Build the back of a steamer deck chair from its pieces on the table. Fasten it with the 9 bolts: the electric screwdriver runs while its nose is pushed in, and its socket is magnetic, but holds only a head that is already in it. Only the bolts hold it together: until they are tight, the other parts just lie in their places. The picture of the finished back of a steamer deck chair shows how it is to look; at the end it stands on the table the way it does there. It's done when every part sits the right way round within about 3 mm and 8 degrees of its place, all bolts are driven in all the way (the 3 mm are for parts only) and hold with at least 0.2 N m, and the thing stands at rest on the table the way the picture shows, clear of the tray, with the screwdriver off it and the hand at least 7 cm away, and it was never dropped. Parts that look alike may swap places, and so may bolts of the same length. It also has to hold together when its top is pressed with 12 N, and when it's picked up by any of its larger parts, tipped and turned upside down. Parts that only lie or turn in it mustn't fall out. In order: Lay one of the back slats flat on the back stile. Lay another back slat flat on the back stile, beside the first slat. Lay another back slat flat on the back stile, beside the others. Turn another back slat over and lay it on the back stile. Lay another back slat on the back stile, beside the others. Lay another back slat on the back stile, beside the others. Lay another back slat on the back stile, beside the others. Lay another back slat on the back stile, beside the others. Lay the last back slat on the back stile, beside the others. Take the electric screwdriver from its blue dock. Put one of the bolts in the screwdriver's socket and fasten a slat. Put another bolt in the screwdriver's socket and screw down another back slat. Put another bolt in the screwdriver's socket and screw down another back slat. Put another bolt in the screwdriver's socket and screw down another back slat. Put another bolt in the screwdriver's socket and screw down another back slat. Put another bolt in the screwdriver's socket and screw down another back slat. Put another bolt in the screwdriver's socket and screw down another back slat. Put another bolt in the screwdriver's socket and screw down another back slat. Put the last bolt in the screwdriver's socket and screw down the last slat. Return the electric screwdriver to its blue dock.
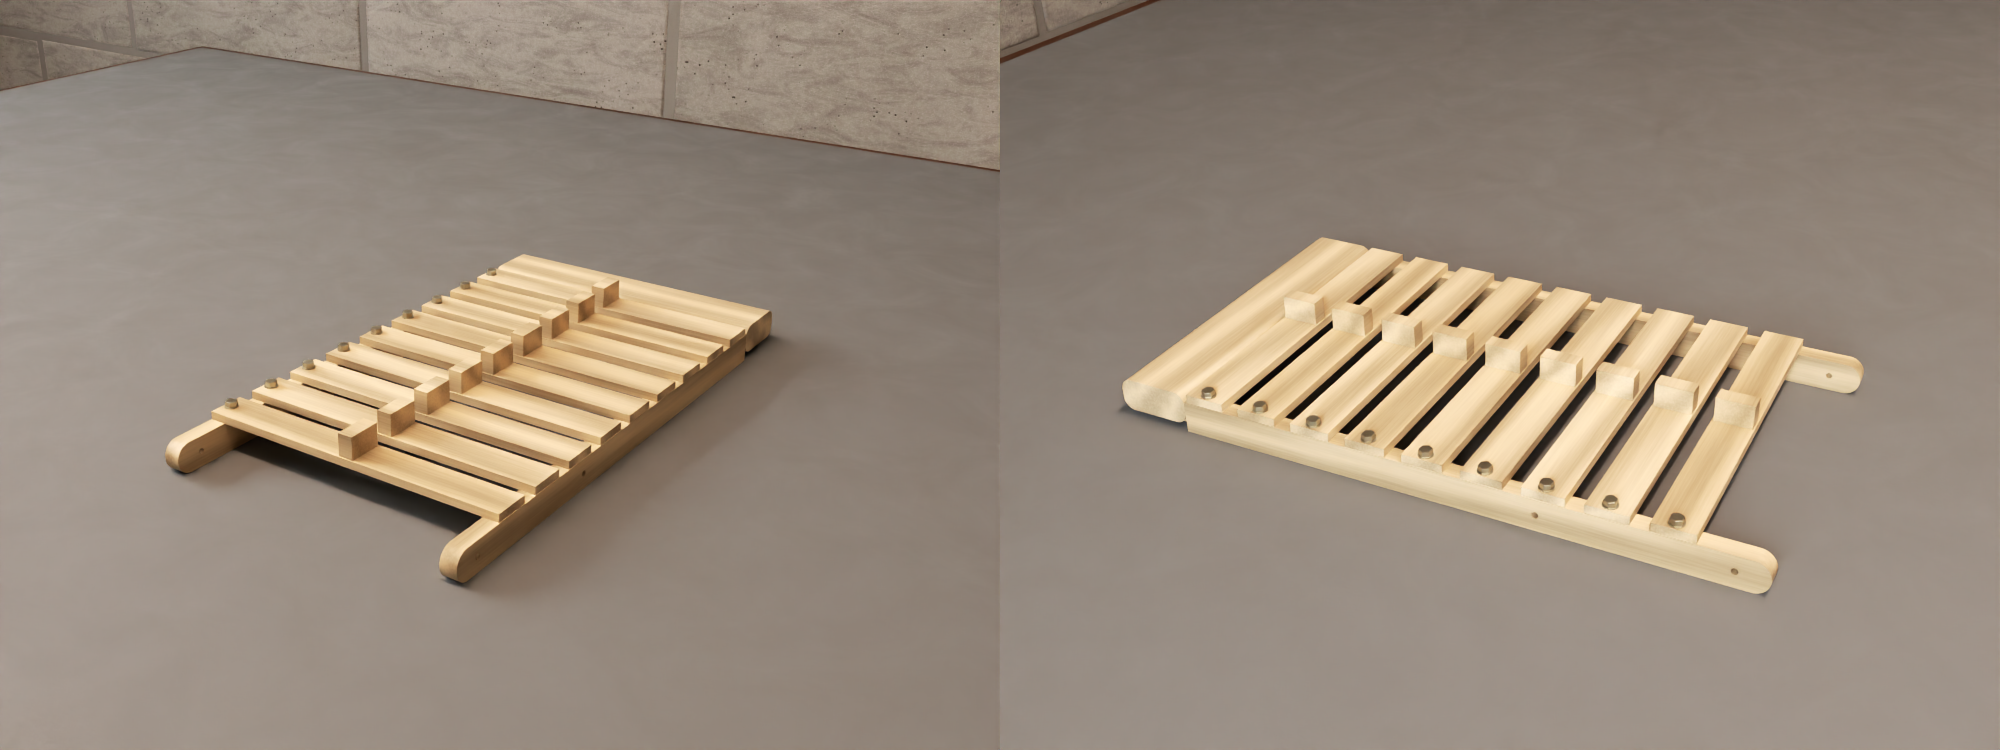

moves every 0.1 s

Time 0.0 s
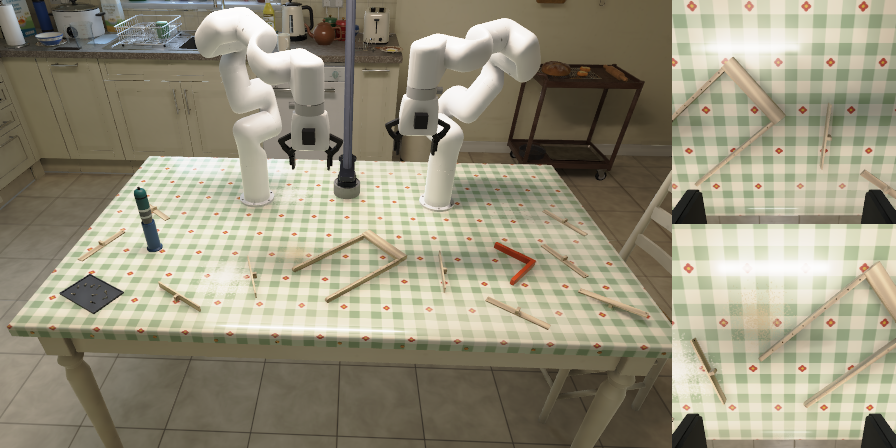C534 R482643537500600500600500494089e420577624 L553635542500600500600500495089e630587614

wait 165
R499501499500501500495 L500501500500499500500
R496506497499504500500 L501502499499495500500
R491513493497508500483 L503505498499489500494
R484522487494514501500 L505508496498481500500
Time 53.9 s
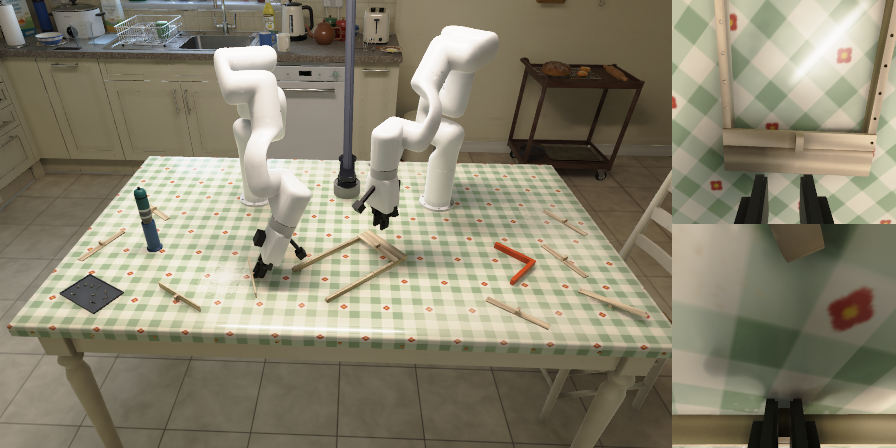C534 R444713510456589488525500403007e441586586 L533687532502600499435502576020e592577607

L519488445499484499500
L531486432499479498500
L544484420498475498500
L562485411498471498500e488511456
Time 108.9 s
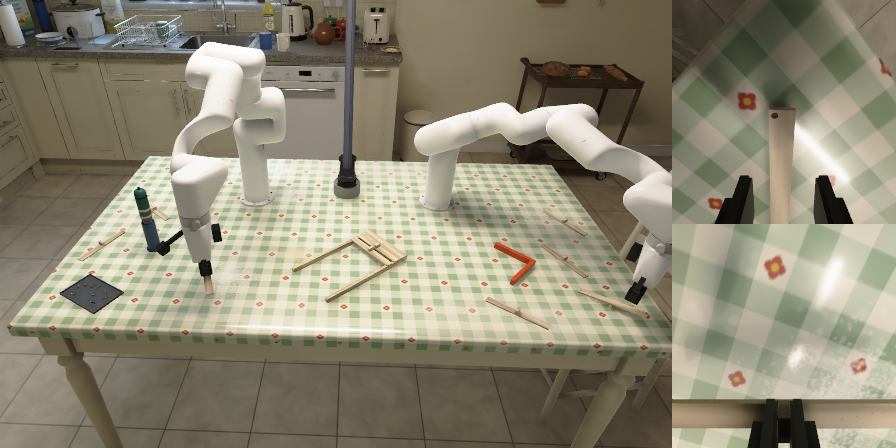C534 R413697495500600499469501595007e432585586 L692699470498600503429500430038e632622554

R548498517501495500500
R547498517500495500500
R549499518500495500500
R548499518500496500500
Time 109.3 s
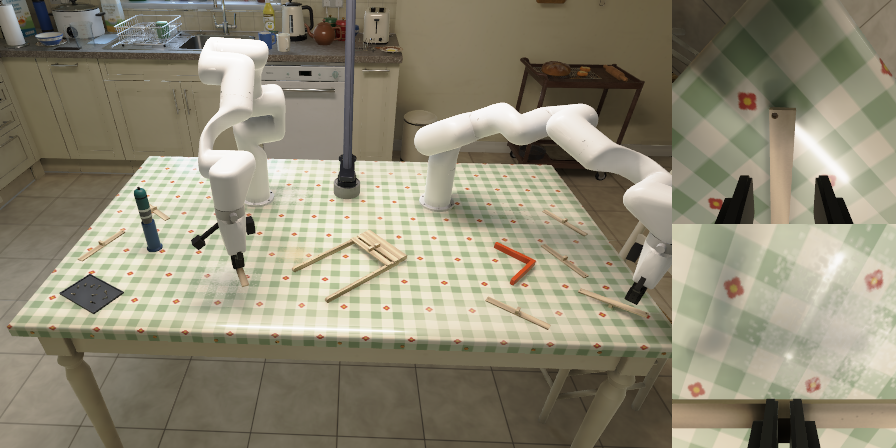C534 R434697502500600499462501593007e434582593 L692699470498600503429500430038e632622554

R548498517500496500500
R547498517501496500500
R548498516501495500500
R549497516500495499500
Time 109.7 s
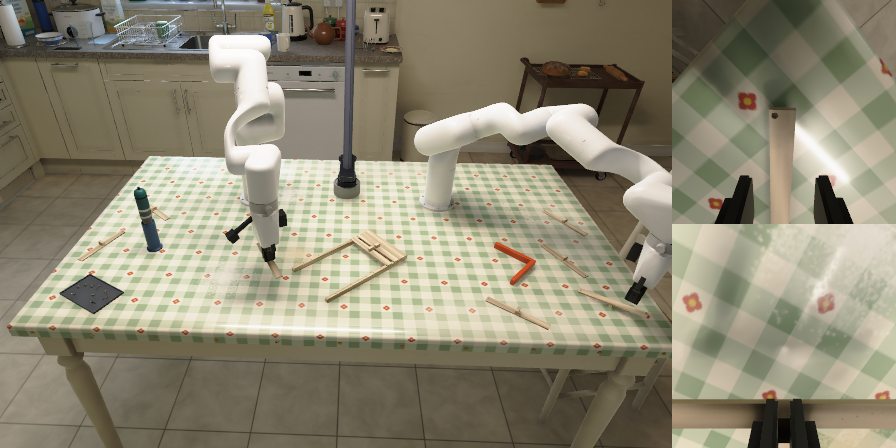C534 R455696509500600500456500590007e436580597 L692699470498600503429500430038e632622554

R547498517500496500500
R547498517500496500500
R550498517500495500500
R550498518500495500500
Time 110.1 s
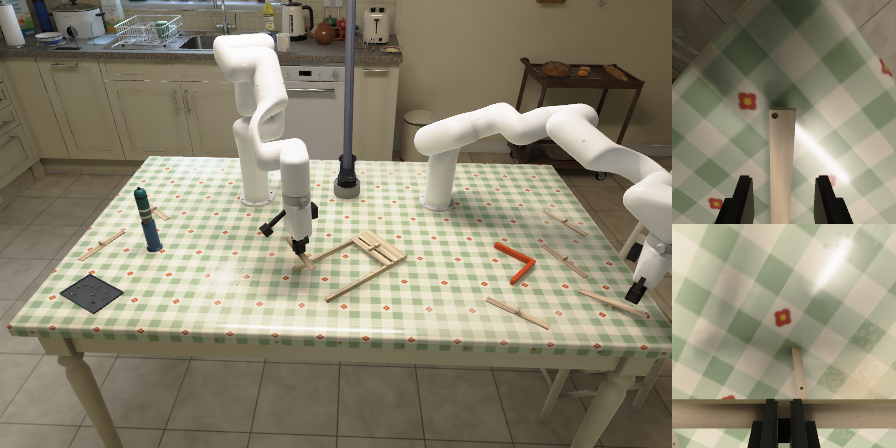C534 R476695515500600500451500587007e439580599 L692699470498600503429500430038e632622554

R549497518500496500500
R547497517500496499500
R549498517500495499500
R548499517500495500500
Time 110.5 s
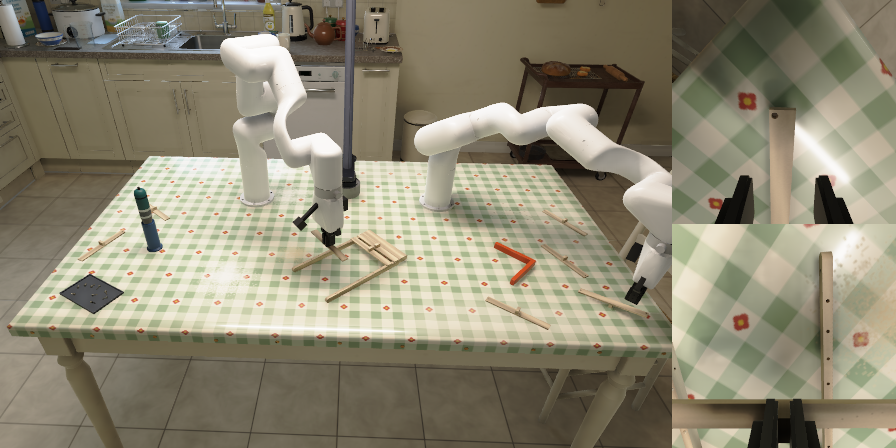C534 R496694522501600499445501584007e444581599 L692699470498600503429500430038e632622554

R548497517500496500500
R545498516500496500500
R539502514500496500500
R530508511
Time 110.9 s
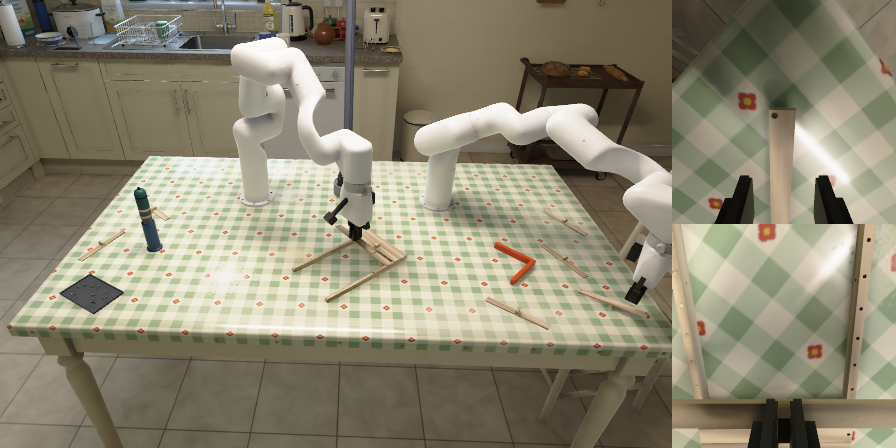C534 R516694529500600500440500580007e451584597 L692699470498600503429500430038e632622554

R519512506500499499500
R508513503
R503509502500499500500
R500505500
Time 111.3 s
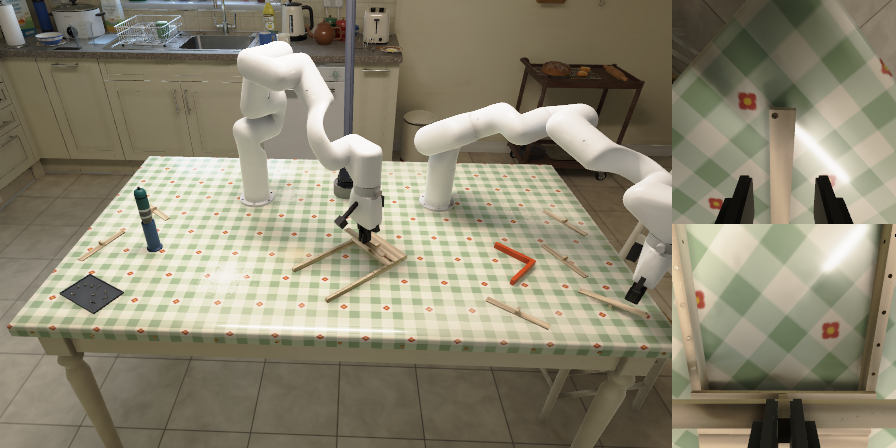C534 R521698531501600500439501579007e454586595 L692699470498600503429500430038e632622554

R499503500500500500500
hold
hold
hold
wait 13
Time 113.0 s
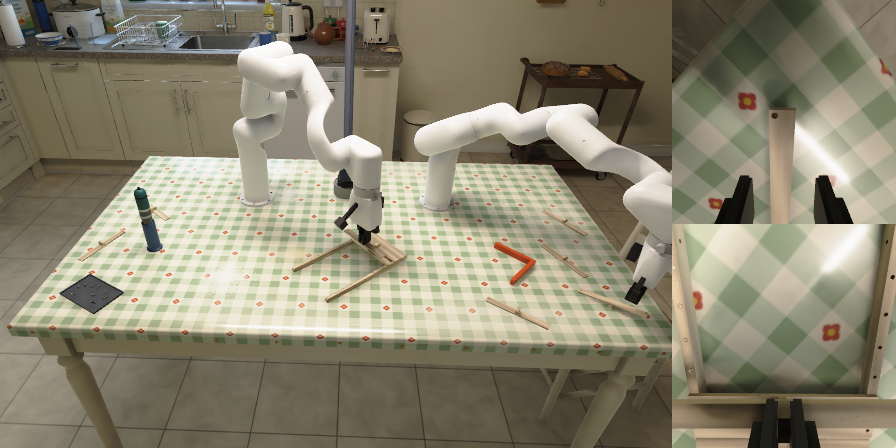C534 R521699531501600500439501579007e454586595 L692699470498600503429500430038e632622554

R500504500
R500511499
R499517499501500501500
R499517498
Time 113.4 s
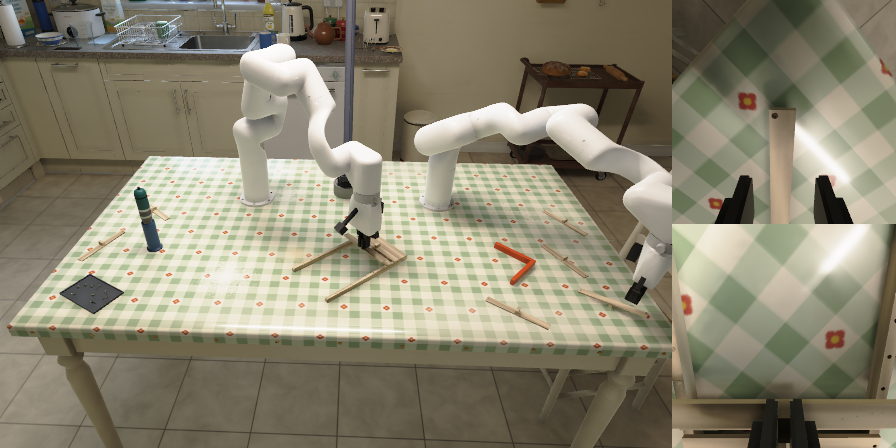C534 R521704530500600501439499579007e456587593 L692699470498600503429500430038e632622554

R500514498
R500512499
R500509500
R500506500
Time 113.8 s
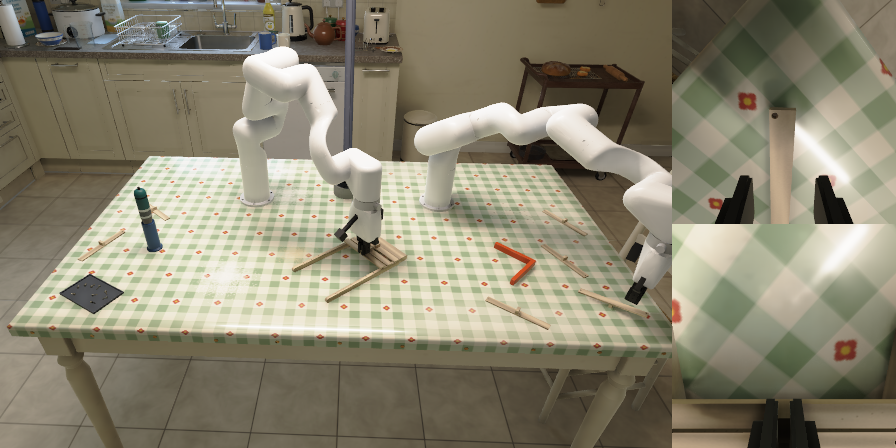C534 R521708530500600501439500579007e458589591 L692699470498600503429500430038e632622554

hold
hold
R500500500
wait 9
R500502500
R500502500500500500515
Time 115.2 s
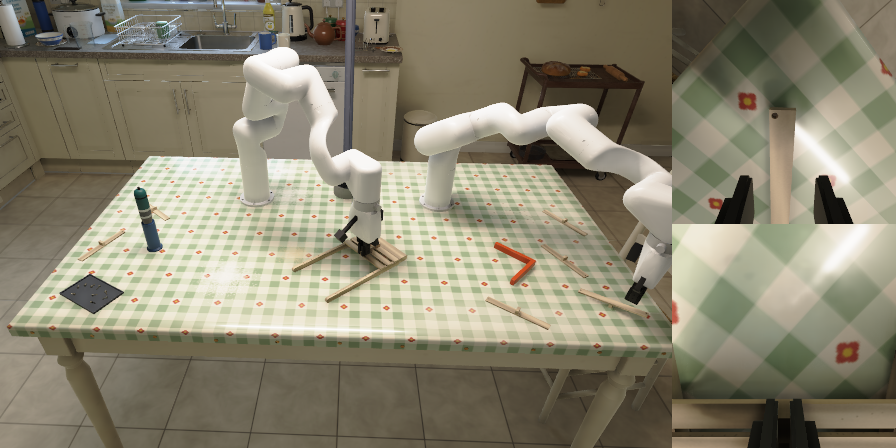C534 R521709530500600501439500579007e458589591 L692699470498600503429500430038e632622554

R500502500500500500513
hold
hold
hold
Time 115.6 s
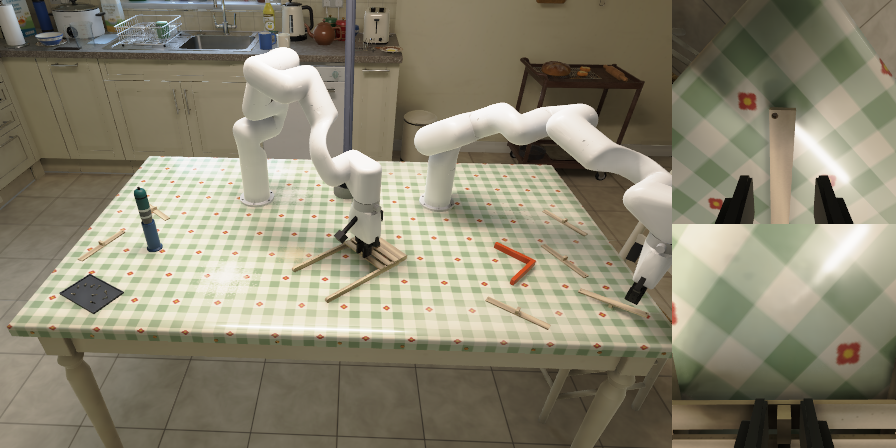C534 R521710530500600500439500579020e458590591 L692699470498600503429500430038e632622554

hold
R500498500
R500494500
R500489500
R500483500
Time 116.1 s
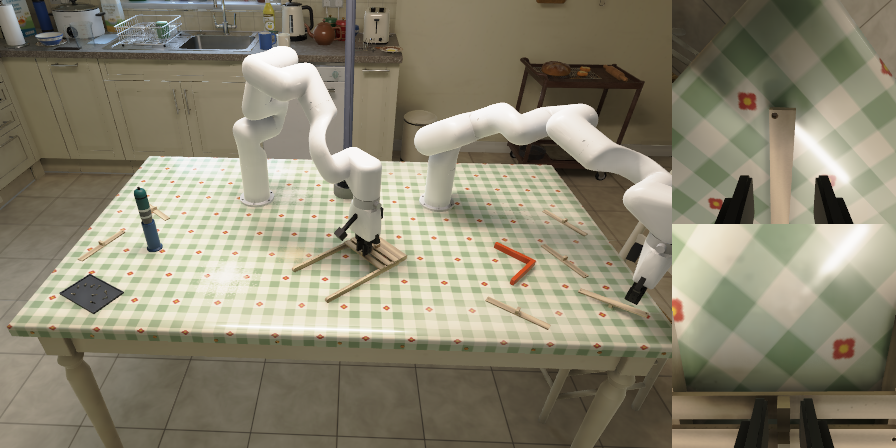C534 R521707530500600500439500579020e457589592 L692699470498600503429500430038e632622554

R500481500
R500482500
R499488500
R500491500
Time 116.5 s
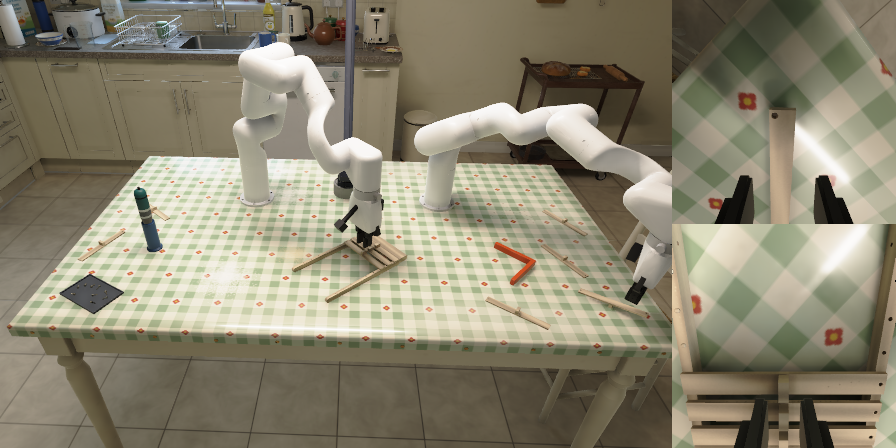C534 R521700530500600500439500579020e455586594 L692699470498600503429500430038e632622554

R500495500
hold
hold
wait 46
L500504500
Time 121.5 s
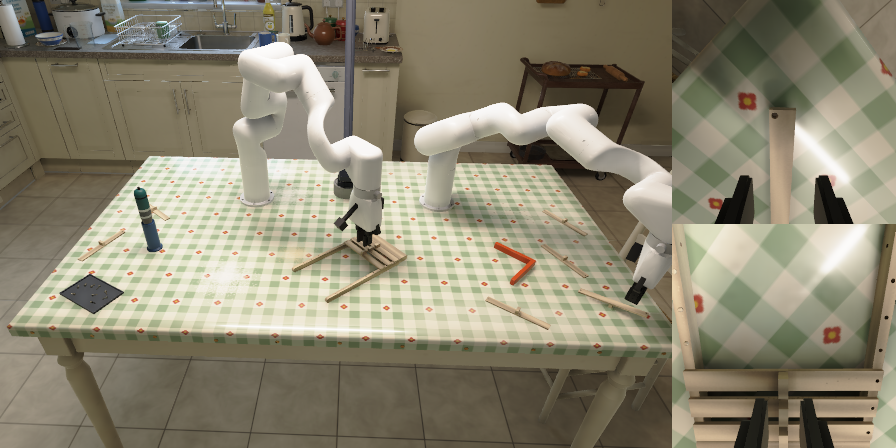C534 R521699530500600500439500579020e454586594 L692699470498600503429500430038e632622554

L501511500500501500500
L502518500500502500500
L502519500500502500500
L501516499
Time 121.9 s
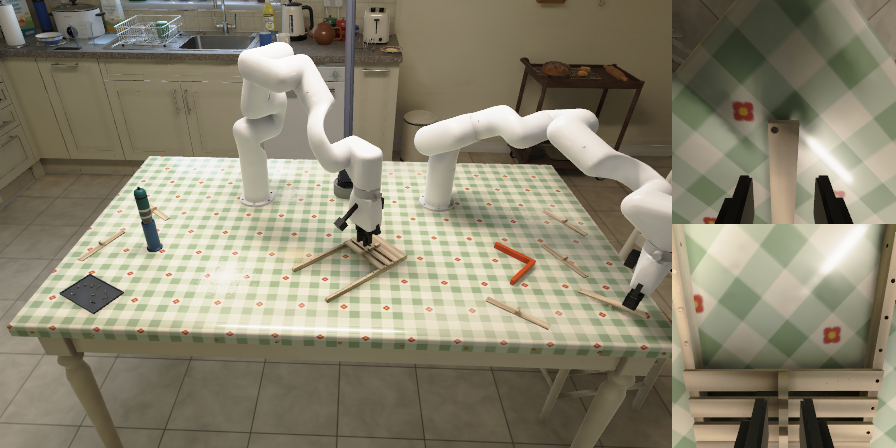C534 R521699530500600500439500579020e454586594 L692706470498600503427500431038e633625554

L501515499
L500512500500500500492
L500509500
L500505500500500500462
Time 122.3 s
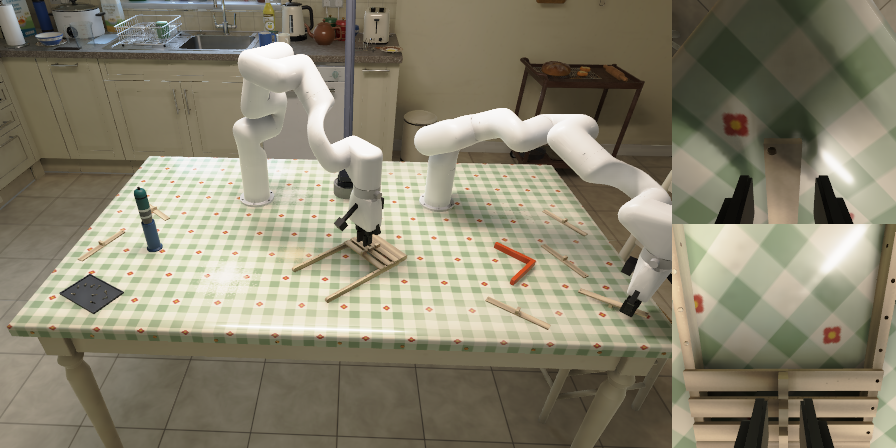C534 R521699530500600500439500579020e454586594 L692711470498600503427500432038e633627553

hold
hold
hold
L500500500
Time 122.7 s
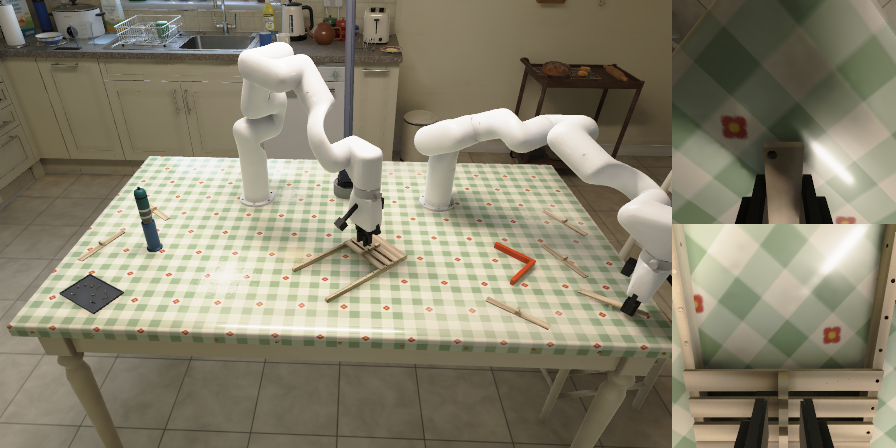C534 R521699530500600500439500579020e454586594 L692711470498600503427500432018e633627553

hold
hold
hold
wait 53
R497499500500499500500 L500498500
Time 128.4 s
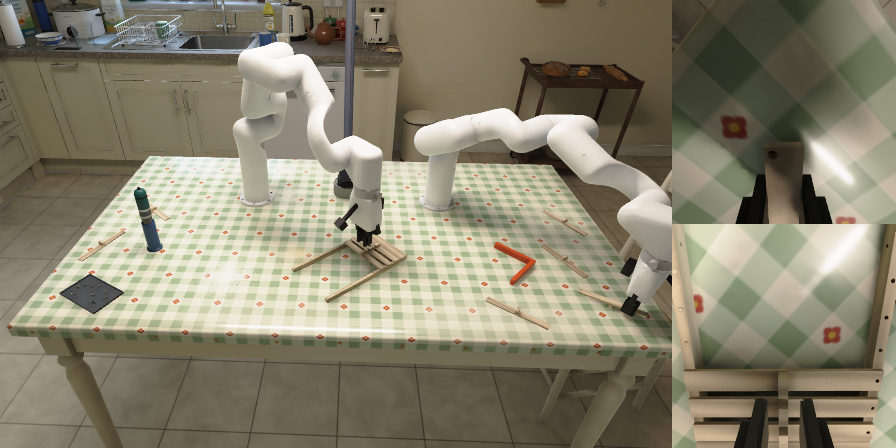C534 R521699530500600500439500579020e454586594 L692711470498600503427500432018e633627553

R492496499499497500500 L500493500
R482492497499494499504 L500484500
R470488496498491498500 L500475501500501499500
R461485495498489498500 L495472503500503499500
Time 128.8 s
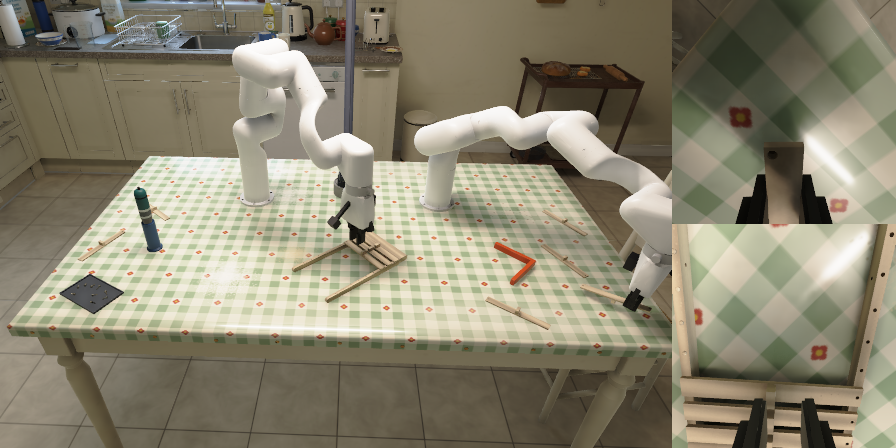C534 R513696529501600499433502574025e449583597 L692705470498600503427501432018e633624554

R458482495498486497497 L486473504500505500500
R455480494498486497500 L475477506500509500500
R454480494498488497500 L464484509499514500500e477459514
R454481495498489497500 L459489511499516499500
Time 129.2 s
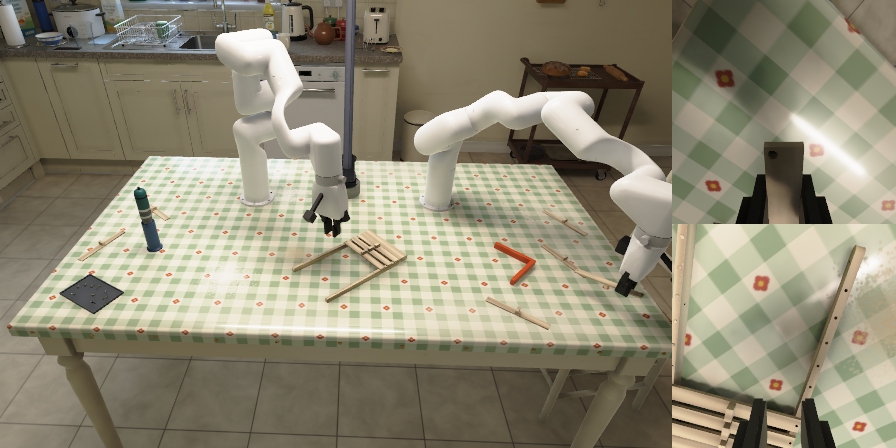C534 R494688527506600496420508559022e437578607 L683696472499600502418500443018e626610559

R453481493498490497500 L455491513499517499500
R454480493498490497500 L453491513499518499500
R455481493499491497500 L451491513499519500500
R457481493498492496505 L451493514499519500500
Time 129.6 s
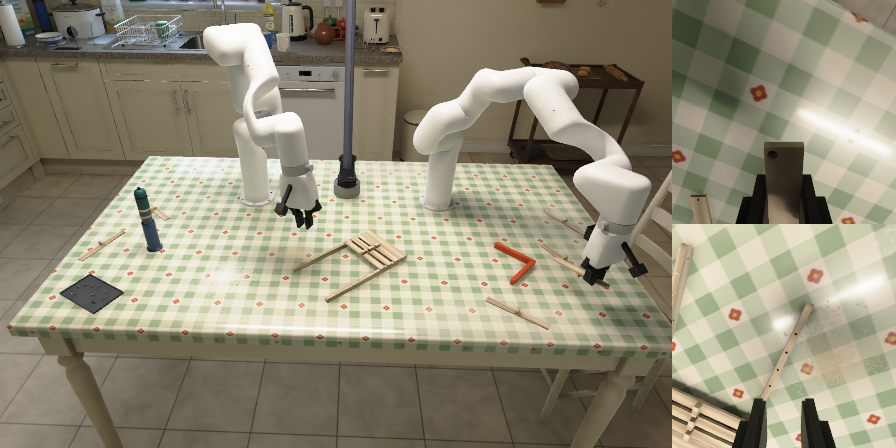C534 R474679525512599494412514546022e428577617 L663692478501600500406501466018e616595568

R462482494497493495500 L453492514499518500500
R471485495496494491500 L454492513499518500500
R484490497495493484500 L452494513499518500500
R498494497493492477500 L451495513499518500500
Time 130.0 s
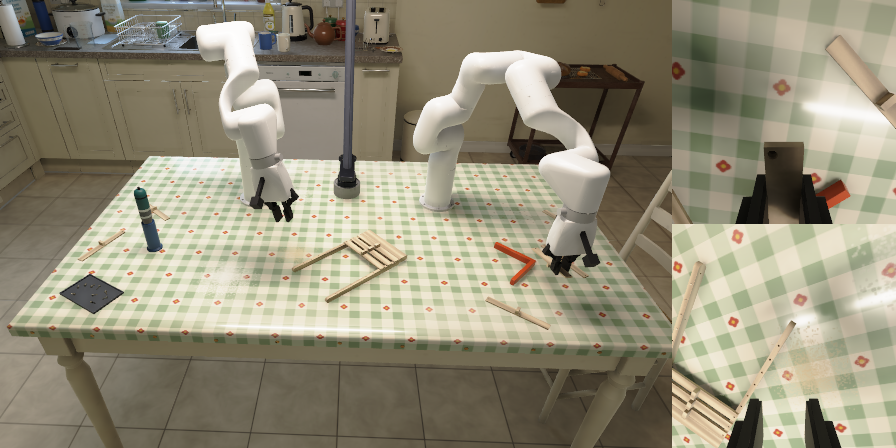C534 R462673523527596489411529535027e421577625 L643689484501600498400501493018e608586578

R511496498491492472500 L452494514499518500500
R517498499491492469497 L453494515499519501500
R519499499491492468500 L452493515498519501500
R519500499492491467500 L453492515498518501500
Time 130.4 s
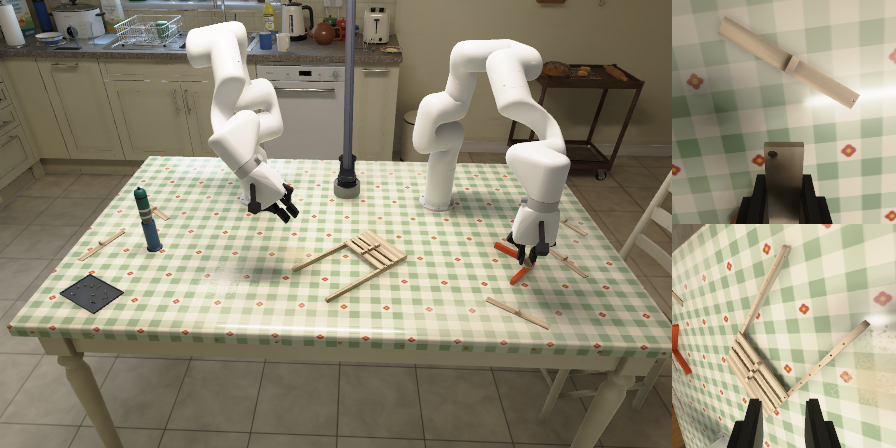C534 R468672522566573484429568519026e415578624 L622686491499600495402500521018e601581588

R519499500494491466500 L452492514499518501500
R519497500495492465500 L451492514499519501500
R519494499495492466500 L452492513499519501500
R519495498496493470500 L452492513499518501500
